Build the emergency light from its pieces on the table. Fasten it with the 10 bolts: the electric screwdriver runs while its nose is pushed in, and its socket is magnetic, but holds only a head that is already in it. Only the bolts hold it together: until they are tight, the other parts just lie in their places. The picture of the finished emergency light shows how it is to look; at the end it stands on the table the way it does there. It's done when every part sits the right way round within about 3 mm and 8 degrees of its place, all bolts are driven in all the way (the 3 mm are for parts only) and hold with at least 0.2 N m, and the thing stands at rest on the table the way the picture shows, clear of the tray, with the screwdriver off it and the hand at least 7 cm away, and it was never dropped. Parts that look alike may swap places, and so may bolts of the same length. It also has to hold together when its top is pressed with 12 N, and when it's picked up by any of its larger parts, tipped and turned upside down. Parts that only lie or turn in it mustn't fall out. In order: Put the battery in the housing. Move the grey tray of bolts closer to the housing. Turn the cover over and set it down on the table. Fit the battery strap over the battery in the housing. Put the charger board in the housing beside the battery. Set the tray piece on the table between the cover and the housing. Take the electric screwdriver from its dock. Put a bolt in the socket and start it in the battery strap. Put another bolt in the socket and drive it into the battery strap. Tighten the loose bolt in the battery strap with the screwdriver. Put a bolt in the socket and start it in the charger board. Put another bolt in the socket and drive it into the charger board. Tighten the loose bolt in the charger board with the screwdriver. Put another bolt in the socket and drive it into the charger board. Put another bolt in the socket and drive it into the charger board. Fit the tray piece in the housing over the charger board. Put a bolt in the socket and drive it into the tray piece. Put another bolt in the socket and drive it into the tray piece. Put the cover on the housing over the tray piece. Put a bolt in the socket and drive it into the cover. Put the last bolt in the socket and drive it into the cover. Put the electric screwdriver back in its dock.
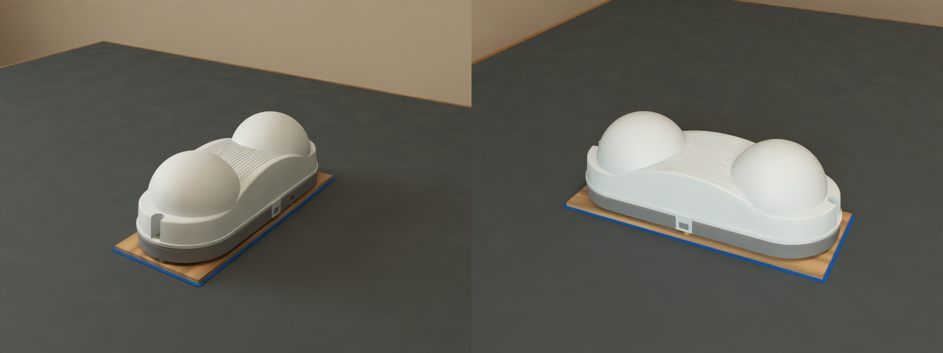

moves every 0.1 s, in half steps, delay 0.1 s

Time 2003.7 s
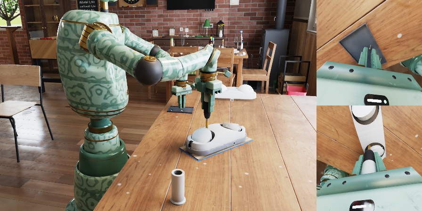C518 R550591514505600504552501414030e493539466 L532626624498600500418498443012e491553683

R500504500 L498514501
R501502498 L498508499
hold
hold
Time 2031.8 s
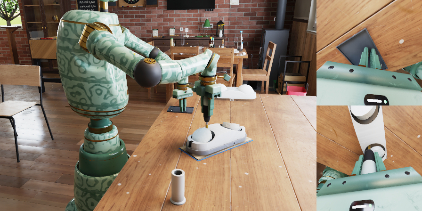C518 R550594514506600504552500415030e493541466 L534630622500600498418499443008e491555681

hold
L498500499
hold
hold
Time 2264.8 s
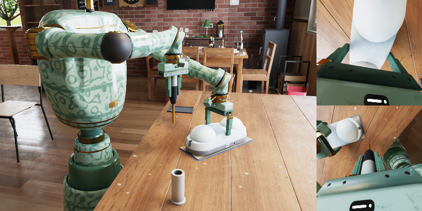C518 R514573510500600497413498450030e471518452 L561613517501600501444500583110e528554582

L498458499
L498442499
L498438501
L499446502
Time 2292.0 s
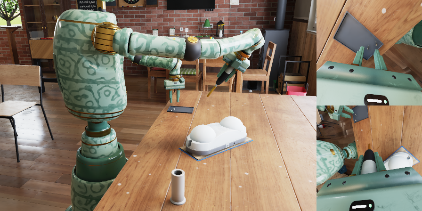C518 R572568559454582534585551491030e531528516 L521619628499600498403499474030e465560678

hold
hold
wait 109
L500502500500500500479
L500510500
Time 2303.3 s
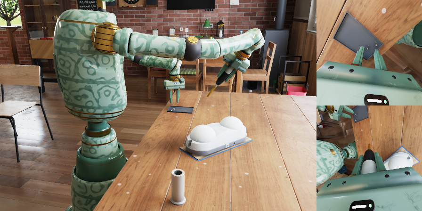C518 R572568559454582534585551491030e531528516 L521619628499600498403499474015e465560678

L501522498
L499532498500502500500
L500536500
L499534502500502500500
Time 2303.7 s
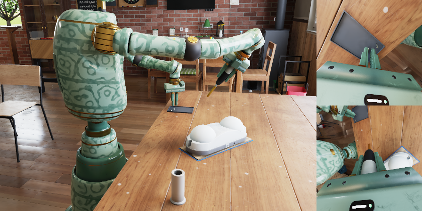C518 R572568559454582534585551491030e531528516 L521624628499600498403498475008e465562676

L499526502
L500518500
L501510498
L500506500
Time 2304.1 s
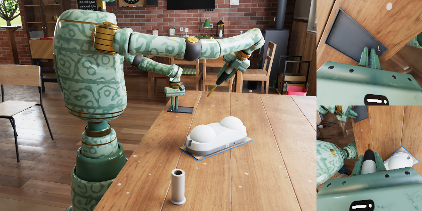C518 R572568559454582534585551491030e531528516 L522630628499600498403498476008e464565674

hold
hold
hold
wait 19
L498498499500500500492
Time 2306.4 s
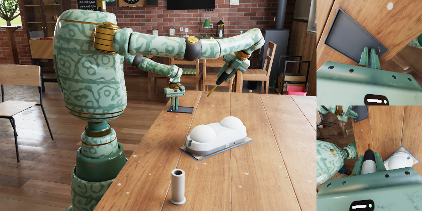C518 R572568559454582534585551491030e531528516 L522630628499600498403499476008e464565674

hold
hold
hold
hold
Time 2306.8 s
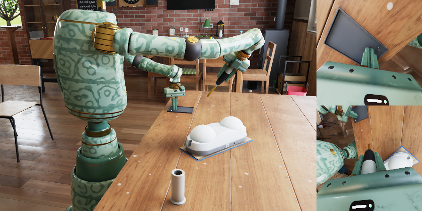C518 R572568559454582534585551491030e531528516 L522630628499600498403498476002e464565674

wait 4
L499490498
L498478499
L498472499
L498470499
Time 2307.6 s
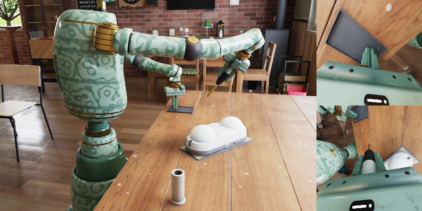C518 R572568559454582534585551491030e531528516 L522627628499600498403499476002e464563675

L498480499
hold
L499498502
hold
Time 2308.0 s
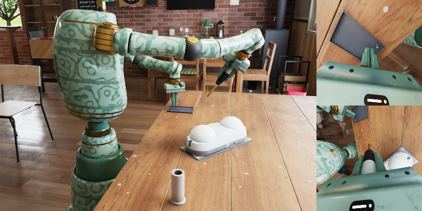C518 R572568559454582534585551491030e531528516 L521624628499600498403498476002e464562676

hold
hold
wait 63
L499498498501502498500
R498498499 L500498494501506496500
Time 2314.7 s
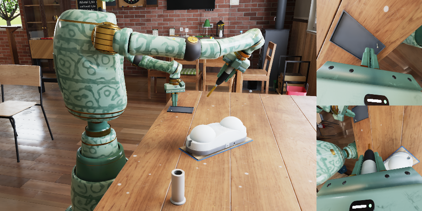C518 R572568559454582534585551491030e531528516 L522624628499600498403499476002e464562676

R496502501 L503498490504512495500
R493504502 L506496485506520493500
R493506502 L510494480507528491500
R491508502 L510494478507532490500
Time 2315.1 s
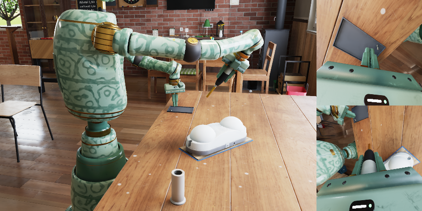C518 R572570560454582534585551491030e531530515 L523623625504600501401504490002e466562674

R491508504 L510496478508532488500
R490506506 L511496476508532488500
R490506506 L511496476508532488500
R491508504 L511494476508532488500
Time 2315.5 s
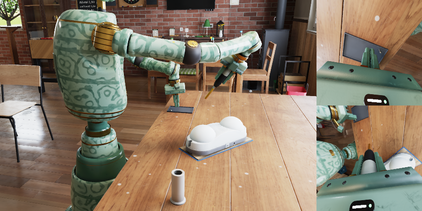C518 R570571561454582534585551491030e531532513 L525623621512599504401512512002e467563672

R493506504 L511494476508532488500
R493506504 L509494476508532488500
R493508504 L509494476508534488500
R491508504 L509494476508534488500
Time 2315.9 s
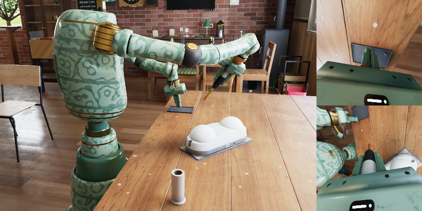C518 R569574562454582534585551491030e530534512 L527622616523597506409519536002e468563670

R491506504 L511494476508532488500
R493506504 L511494476510532488500
R492506506 L509494474508532488500
R490506506 L509494474508532488500
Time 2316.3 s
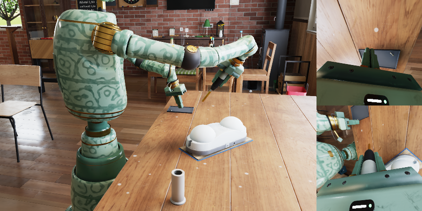C518 R567576562454582534585551491030e530536511 L529621610533594505423524559002e470564668

R491506504 L511492474508534488500
R491506504 L511494474508532488500
R490506506 L509494474508532488500
R491508504 L509494474508532488500
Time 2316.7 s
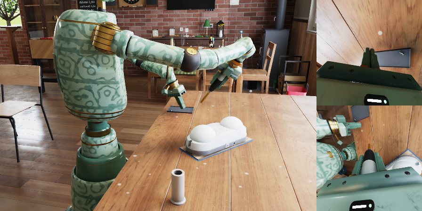C518 R565578564454582534585551491030e529538510 L532620605542591501442526577002e471563667

R491508504 L509494474508534488500
R493506504 L509494474508532488500
R493506504 L508492473508532488500
R493506504 L509492474508534488500
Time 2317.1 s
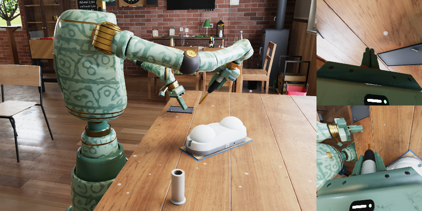C518 R564580565454582534585551491030e528540509 L534619599550587496465525590002e472562666

R493506502 L509492474508534488500
R495504503 L508494473508532488500
R495504503 L508494473508532488500
L509494474508532488500
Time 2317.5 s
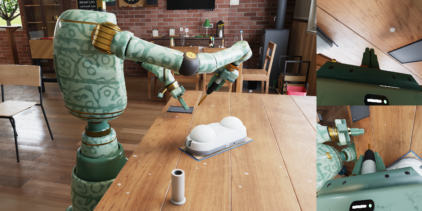C518 R563581565454582534585551491030e528541509 L536618594555582488491521597002e474561665

R496502501 L509494474508534488500
R496502501 L508492473508534488500
R496502501 L508492473507532490500
R498502501 L508494471507532490500
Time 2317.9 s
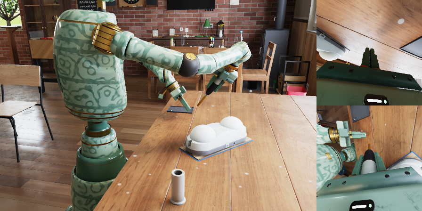C518 R562582566454582534585551491030e528542509 L538616587558578477520514597002e477558664

R498502501 L508494471508532488500
R498502501 L508492471508534488500
R498502501 L506494472507532490500
R496500501 L506498477507528490500
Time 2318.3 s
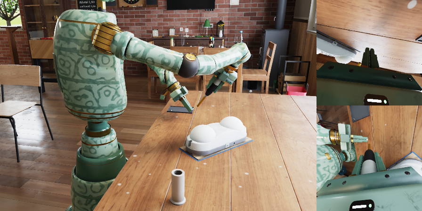C518 R562583566454582534585551491030e527543509 L540616582559575468541507591002e479555663

R496500501 L503504482507520491500
L501506488504512495500
L499506496501506498500
R498498499
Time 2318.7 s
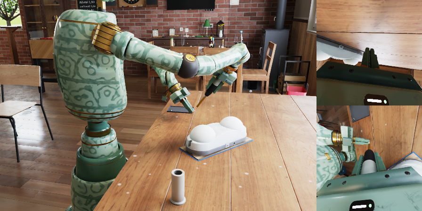C518 R561584566454582534585551491030e527544509 L541617579558573463553501585002e481553661

hold
hold
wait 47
R498500501
R493506504
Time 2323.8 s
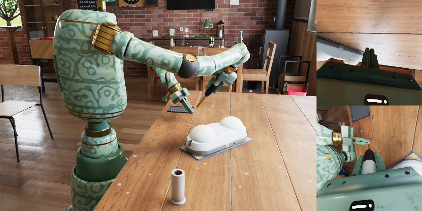C518 R561584566454582534585551491030e527544509 L541617579558573463553501585002e481553661

R490512507
R488514507
R488514505
R491512504
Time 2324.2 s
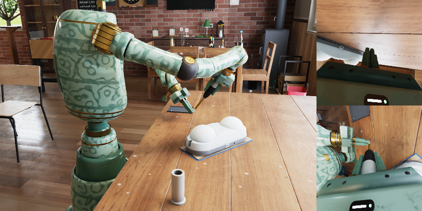C518 R559587568454582534585551491030e526546509 L541617579558573463553501585002e481553661

R493510504
R495506505 L500498500
R495502503
R496500499
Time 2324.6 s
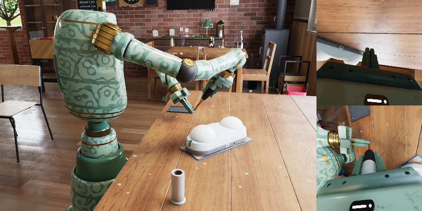C518 R558589569454582534585551491030e526548509 L541617579558573463553501585002e481553661

R499500498
hold
R500500500
R499500502
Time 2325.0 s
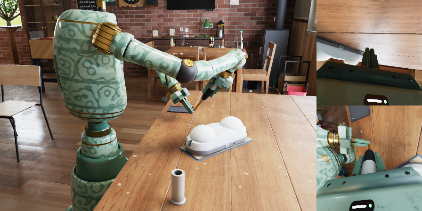C518 R558590568454582534585551491030e525548508 L541617579557573463553501585002e481553661

hold
R498498501
R496498501
R496500501
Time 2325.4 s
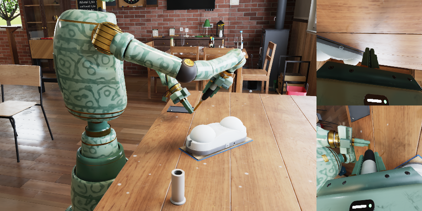C518 R558590569454582534585551491030e526548509 L541617579557573463553501585002e481553661

hold
hold
R498500499
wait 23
R496502501495510503500
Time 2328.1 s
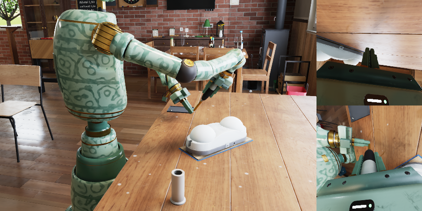C518 R558590568454582534585551491030e525548508 L541617579557573463553501585002e481553661

R495502503488520507500
R497502503482528512500
R498500501482532514500
R498500501482532512500
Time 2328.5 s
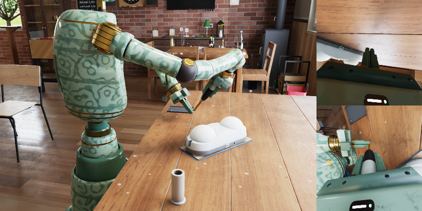C518 R557590569455583533581554476030e526547508 L541617579557573463553501585002e481553661

R496498501480532511500
R498498501480532513500
R498500501482534514500
R498500501482534514500
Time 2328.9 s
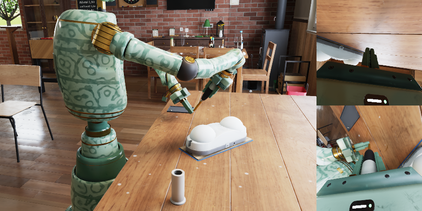C518 R557590568455583533567555451030e526545507 L541617579557573463553501585001e481553661

R496500501480532513500
R495500503480532513500
R497500503482532514500
R498500501482534514500
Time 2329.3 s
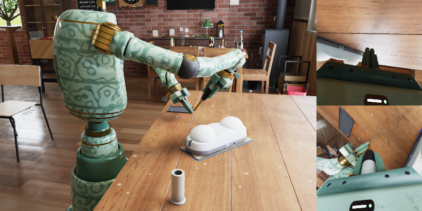C518 R557590568455584531544551427030e527543506 L541617579557573463553501585002e481553661

R496500501480534513500
R496500501480532513500
R498500501482528512500
R498498501492514506500
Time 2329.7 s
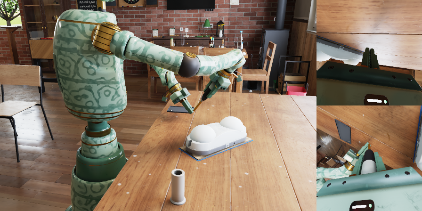C518 R557590568455584530523544413030e528542506 L541617579557573463553501585002e481553661

R498500499501500498500
hold
R498500499502498501500
R498498501500498500500
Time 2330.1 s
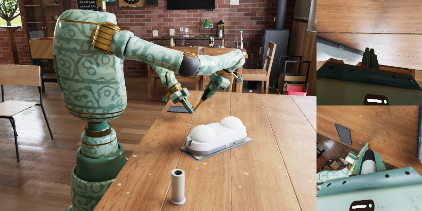C518 R557590568455584531518542411030e528541505 L541617579557573463553501585002e481553661

R498498501
hold
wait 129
R500498500
hold
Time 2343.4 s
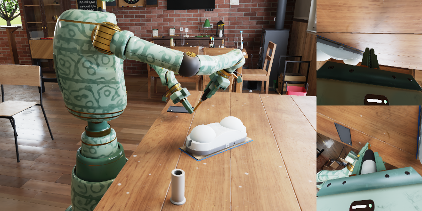C518 R557590568455584530519542411030e528541506 L541617579557573463553501585002e481553661

hold
R498498499 L498500499500500500514
L498500499500500500508
hold
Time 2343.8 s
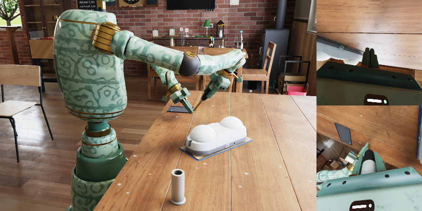C518 R557590568455584530519542411030e528541506 L541617579558573463553501585004e481553661

hold
L498498499
hold
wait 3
R500494500
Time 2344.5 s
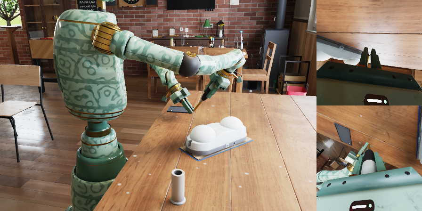C518 R557590568455584530519542411030e528541506 L541617579557573463553501585010e481553661

R501492498
R504488495
R507480491
R510470488
